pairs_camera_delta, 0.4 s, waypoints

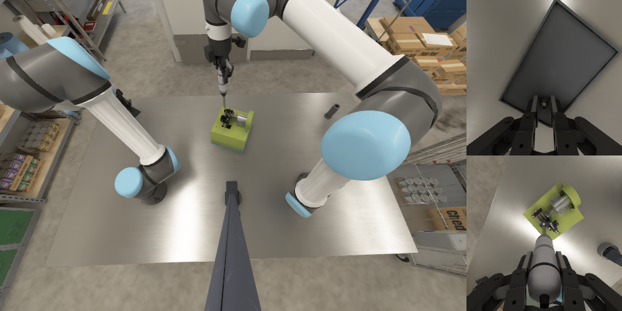R -43 -318 617, 0 39 92, 53 78 -33, 34. L -682 -298 1004, 4 38 92, -100 7 1, 15. Camera 840, 0 -39 -92

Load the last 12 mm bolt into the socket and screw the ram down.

R: position x=+0 y=-1 z=-1 rotation rx=+0.1 ry=+0.1 rz=+0.0 grip=-10 | L: position x=+0 y=-9 z=-11 rotation rx=+0.2 ry=-0.5 rz=-0.2 grip=-6
